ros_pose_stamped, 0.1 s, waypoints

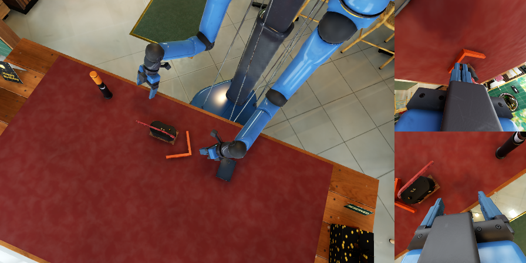R 505 -314 179, 36 -8 -93, -20 -98 0, 84. L 562 84 92, 21 -54 -82, 84 -33 43, 6. Base. Camera 820 144 1154, -29 -13 -95, -59 80 7
right_pose: {position: {x: 0.5054, y: -0.3136, z: 0.1786}, orientation: {x: 0.977, y: -0.100, z: 0.187, w: 0.021}}
right_gripper: {position: 0.0841}
left_pose: {position: {x: 0.5617, y: 0.0838, z: 0.0917}, orientation: {x: 0.814, y: 0.497, z: -0.051, w: 0.298}}
left_gripper: {position: 0.0060}
base: {forward: 0.0000, left: 0.0000, turn_left: 0.000}

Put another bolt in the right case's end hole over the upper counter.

right_pose: {position: {x: 0.5057, y: -0.3136, z: 0.1792}, orientation: {x: 0.977, y: -0.100, z: 0.189, w: 0.020}}
left_pose: {position: {x: 0.5600, y: 0.0448, z: 0.1020}, orientation: {x: 0.885, y: 0.399, z: 0.003, w: 0.239}}
left_gripper: {position: 0.0000}
base: {forward: -0.0002, left: 0.0006, turn_left: 0.000}
